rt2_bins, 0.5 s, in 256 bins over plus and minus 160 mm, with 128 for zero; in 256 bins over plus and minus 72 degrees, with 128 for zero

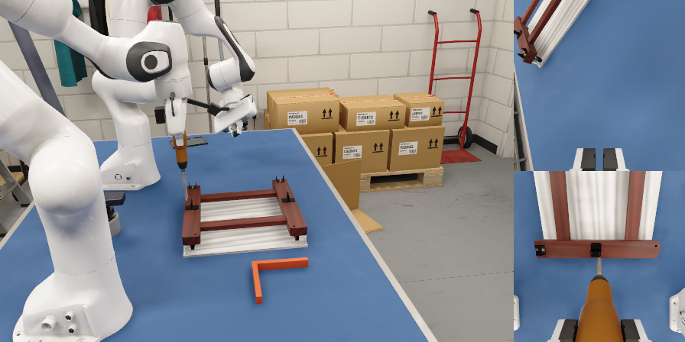R 240 -19 265, 3 0 -100, 0 -100 0, 35. L 414 488 109, 0 -73 -68, -67 51 -54, 6. Camera 319 -1138 618, 9 92 -38, 99 -11 -3

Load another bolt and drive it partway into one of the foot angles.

0 128 128 120 128 128 128 255 79 197 117 157 113 101 229
